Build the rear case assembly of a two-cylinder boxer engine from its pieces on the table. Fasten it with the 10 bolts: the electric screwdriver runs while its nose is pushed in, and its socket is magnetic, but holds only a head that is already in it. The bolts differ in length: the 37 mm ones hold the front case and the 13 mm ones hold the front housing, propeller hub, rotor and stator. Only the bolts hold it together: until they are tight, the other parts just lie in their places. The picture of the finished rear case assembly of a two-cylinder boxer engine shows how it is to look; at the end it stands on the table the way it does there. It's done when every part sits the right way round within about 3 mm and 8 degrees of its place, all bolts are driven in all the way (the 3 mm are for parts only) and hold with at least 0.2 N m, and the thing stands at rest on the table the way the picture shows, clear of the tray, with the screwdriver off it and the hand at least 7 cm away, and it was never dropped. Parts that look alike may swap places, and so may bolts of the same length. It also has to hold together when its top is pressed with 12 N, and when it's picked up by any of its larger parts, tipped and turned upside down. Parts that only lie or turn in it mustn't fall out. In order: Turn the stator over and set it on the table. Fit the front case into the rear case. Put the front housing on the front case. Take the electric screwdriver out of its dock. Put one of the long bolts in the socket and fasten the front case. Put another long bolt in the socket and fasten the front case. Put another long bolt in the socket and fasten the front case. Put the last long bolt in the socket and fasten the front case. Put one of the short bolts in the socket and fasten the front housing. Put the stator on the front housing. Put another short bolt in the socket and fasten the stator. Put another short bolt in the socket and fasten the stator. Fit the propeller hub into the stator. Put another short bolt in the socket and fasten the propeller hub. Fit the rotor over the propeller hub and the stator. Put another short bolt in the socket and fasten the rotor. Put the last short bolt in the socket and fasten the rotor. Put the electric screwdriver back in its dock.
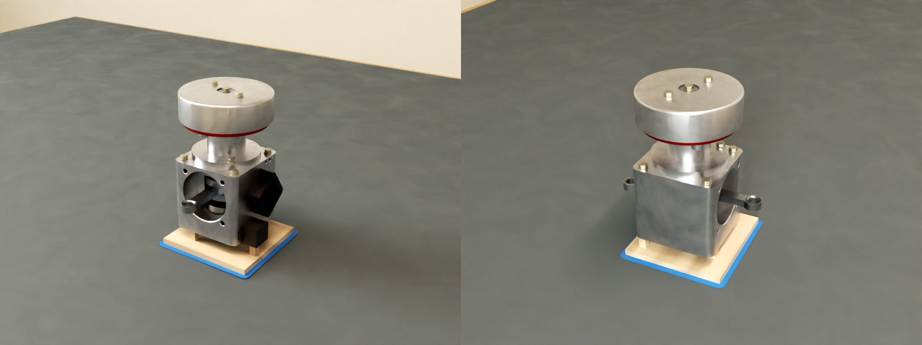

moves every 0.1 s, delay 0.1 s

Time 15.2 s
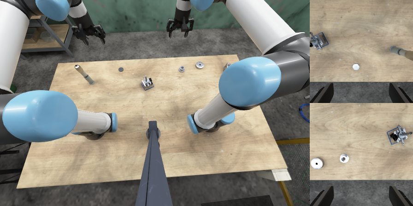C568 R535619405500600499400500494085 L415614385500600500400500494086

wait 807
L497502499
L494505497
L486510492
L478516487
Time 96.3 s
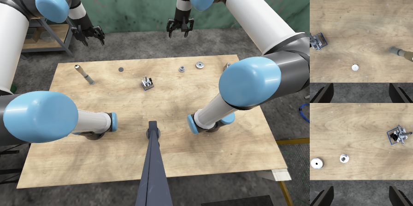C568 R535619405500600499400500494085 L413616384500600500400500494086

L471522484
L468524482500499500500
L466525481
L466526481
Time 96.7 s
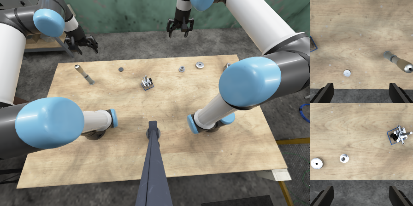C568 R535619405499600499400499494085 L400625376501600500400501493086

L466526481
L466525482
L466525482500499501500
L466525482
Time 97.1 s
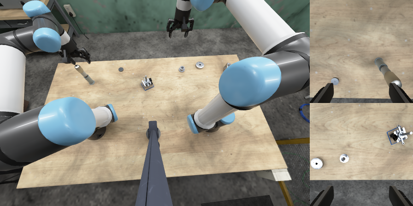C568 R535619405499600499400499494085 L385637368501600500400501493086

L465526481
L465526480
L466526481
L467525482
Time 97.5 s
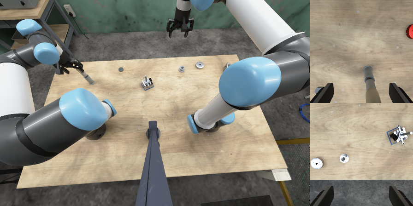C568 R535619405499600499400499494085 L370649360501600500400501492086

L466525482500499501500
L466525481
L466526481
L466526481
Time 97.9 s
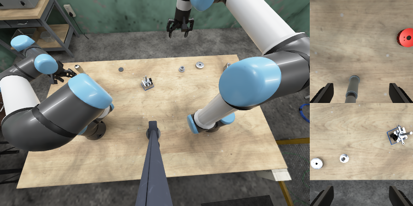C568 R535619405499600499400499494085 L355660352501600500400501492086

L465526481
L465525482500499502500
L465526482
L465526481
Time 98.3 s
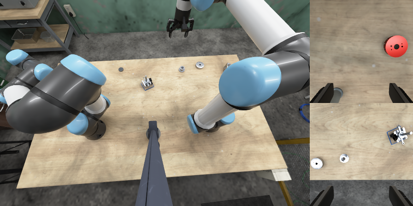C568 R535619405499600499400499494085 L340671343501600501400501491086

L465526481
L466526481499499501500
L468525482
L470524483
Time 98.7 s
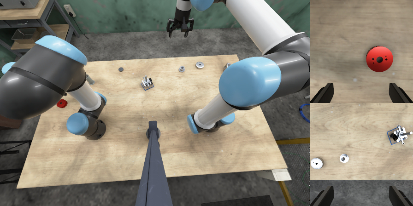C568 R535619405499600499400499494085 L325683335501600500400501490086

L476518487
L484512492
L491506496
hold
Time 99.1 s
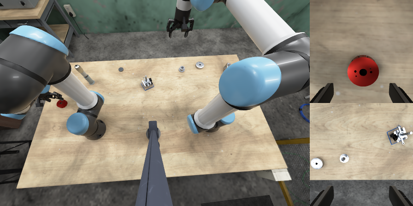C568 R535619405500600499400499494085 L316690330501600500401501490086

hold
hold
L500500500
hold
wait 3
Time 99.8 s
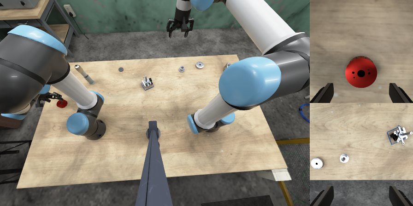C568 R535619405500600499400500494085 L315690330500600500400500490086

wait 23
L500503500
L500507500
L500514500
L501522500
L501524500
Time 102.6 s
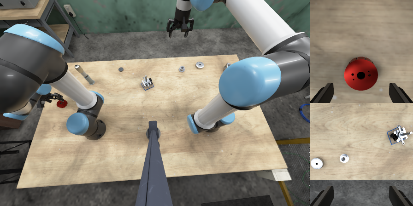C568 R535619405500600499400500494085 L315693330500600500400500490086

L500522499
L499515499
L500509500
L501504501
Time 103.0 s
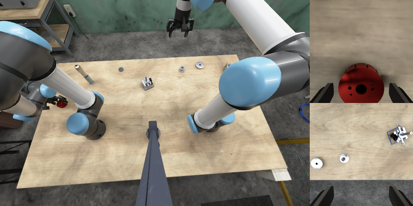C568 R535619405500600499400500494085 L316703329500600500400500490086

hold
L500500500
L499500500500500500474
hold
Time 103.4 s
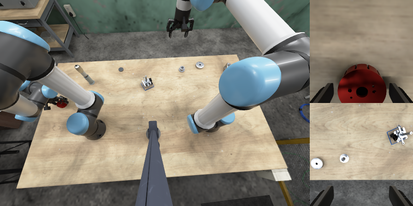C568 R535619405500600499400500494085 L316704330500600500400500490086

hold
hold
hold
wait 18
R499500501 L500499500
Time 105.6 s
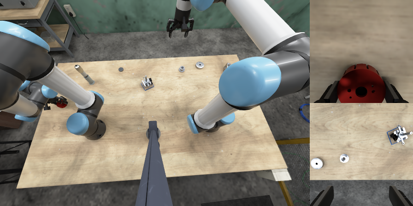C568 R535619405500600499400500494085 L316704330500600500401500490068

R495501503502500502500 L500496500
R488503506505500505500 L501490500
R478505511508500509500 L504482501500500499500
R470506516511500513500 L508476503499500498500
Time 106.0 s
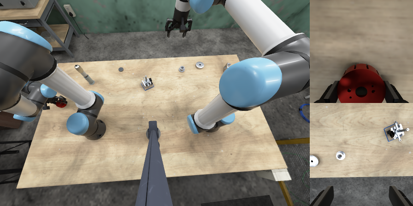C568 R531620407495600504400495494085 L316701330500600500400500490068

R465507519514500516500 L515472506496500496500
R461508520515500517500 L522471509495500494500
R460508519515500517500 L530470512494500492500
R460508515516500518500 L534469514493500491500
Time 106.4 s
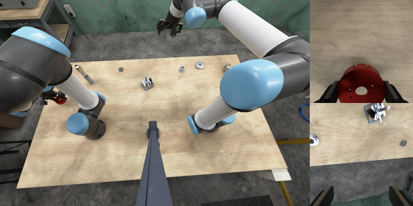C568 R515623416473594523404474491085 L324689333506600494401506490068

R458509509517500519500 L535469515492501490500
R457511503517500519500 L536468515492501490500
R460512496516500518500 L536469514492500490500
R464512489516500518500 L535470513493500490500
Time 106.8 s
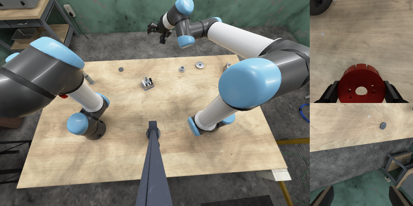C568 R497628419451576543413454483085 L340676339518597483402517489068

R468514479516499519500 L536470514493500489500
R476515471516499519500 L537472515492500489500
R486514466516500519500 L538479515492500490500
R495512464516500518500 L540487515492500490500
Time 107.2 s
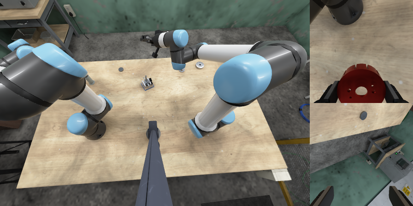C568 R485633409435549558427438470085 L356664345531591472405529487068

R505511463515499518500 L543493517493500490500
R511510464515499517500 L545496518493500490500
R514509466514499516500 L546498519492500490500
R513508471512499514500 L545498519492499490500
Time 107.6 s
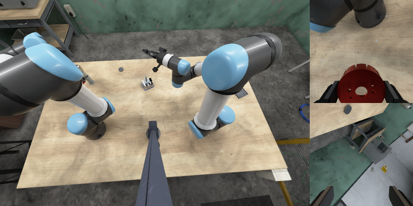C568 R488637393427518566444430455085 L375661352542582462409539484068

R509506481509499510500 L545498518493499490500
R505503489505499507500 L546498518493500490500
R502501495 L545497518492500490500
R501501499501500501500 L545496518492499490500
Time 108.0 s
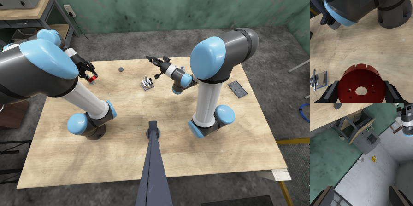C568 R491639385425501566453429448085 L395660360552571453415549479068

L545494518493499490500
L545493518493499490500
L545493518492499490500
L544494518492500490500
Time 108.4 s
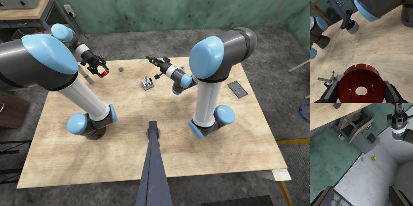C568 R492639385425501566453429448085 L415658368561558446422557473068

L544493518492500490500
L545492518492499490500
L545491519492499490500
L544490519492499490500
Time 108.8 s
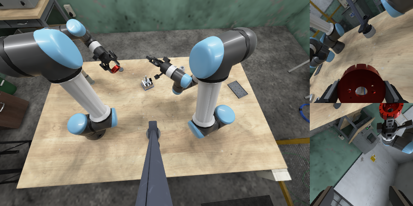C568 R492639385425501566453429448085 L434654376567543440430563467068

L544489518492499490500
L544487518492499490500
L543485518492500490500
L543484519492500490500
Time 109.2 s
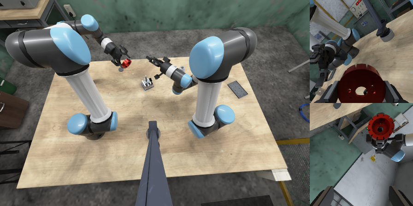C568 R492639385425501566453429448085 L453649383572527436439568460068

L543485519491499490500
L541486518491499490500
L539486517492499490500
L534488514493499492500
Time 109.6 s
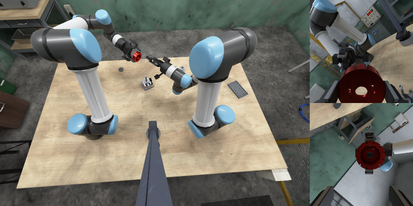C568 R492639385425501566453429448085 L472642391574510433448571452068

L524492510495500494500
L515496507496500496500
hold
L502500501499499499500
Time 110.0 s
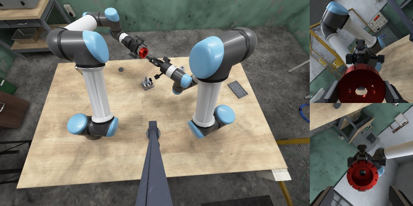C568 R492639385425501566453429448085 L481639395574501433452571448068

hold
L500499500
hold
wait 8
R498500501
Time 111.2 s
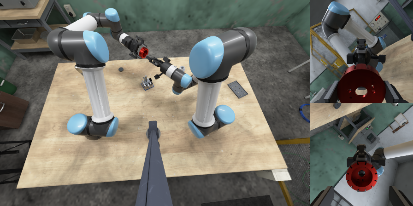C568 R492639385425501566453429447085 L481639395575500434453571447068

R495499504
R490499509
R484500514
R482500515501500500500
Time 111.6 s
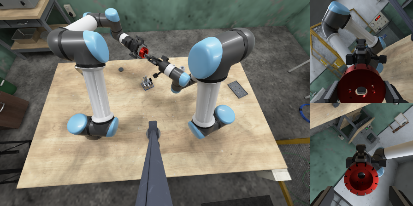C568 R488639388425501566453429447085 L481639395575500433453571447068

R484499514
R488500511
R493500507
R497500503
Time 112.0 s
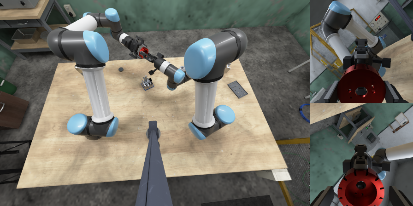C568 R482639394425500566453430447085 L481639395575500433453571447068

R499500501
hold
R500500500500500500474
hold
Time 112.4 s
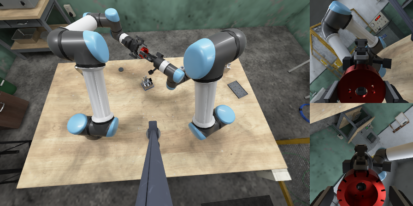C568 R481639395425500566453430447085 L481639395575500434453571447068

hold
hold
hold
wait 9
L500500500500500500517
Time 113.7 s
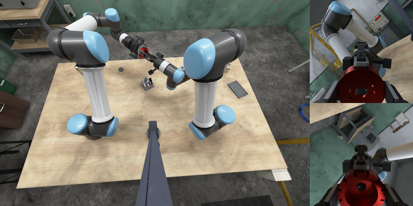C568 R481639395425500566453430447068 L481639395575500433453571447068

hold
hold
hold
hold
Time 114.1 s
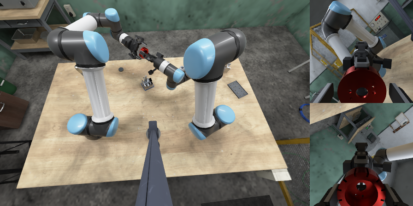C568 R481639395425500566453430447068 L481639395575500433453571447086

R502499498 L498500502
R505500497 L495500504
R510503495498500498500 L490500509
R515508493495500495500 L486500513
R519515495491500490500 L481501516
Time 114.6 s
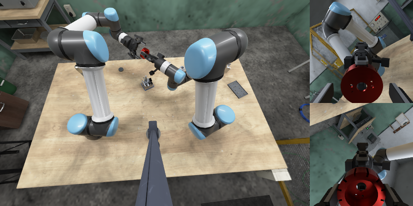C568 R484640393425502566452429448068 L479639397575500434453571447086

R522522498488500487500 L479501517
R524527499486500484500 L478502513503500503500
R526530499484500481500 L478505507506500506500
R527531499483500480500 L478507497509500511500
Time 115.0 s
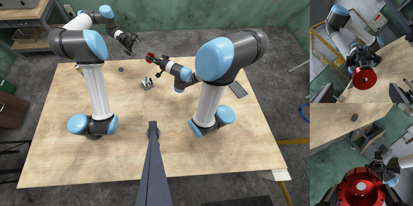C568 R493649392427526564440432459068 L470640404575503434452571449086

R527531499482501480500 L476510490513500515500
R526530498483501481500 L477510485516500517500
R527529497484501481500 L476512483517500519500
R527528497484501481500 L476512482517500520500
